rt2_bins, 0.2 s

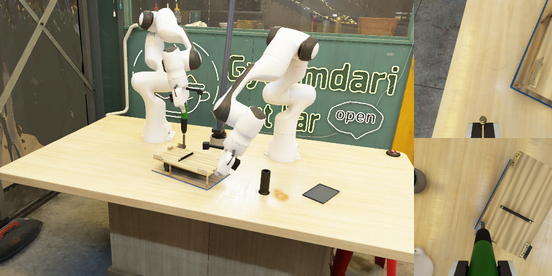R 299 -99 270, -4 23 -97, 98 18 0, 30. L 607 156 128, 8 -47 -88, -99 -17 0, 2. Camera 1814 463 717, -90 -27 -34, -29 96 3

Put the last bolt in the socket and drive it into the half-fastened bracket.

0 128 128 128 128 128 128 255 128 128 128 128 128 128 255
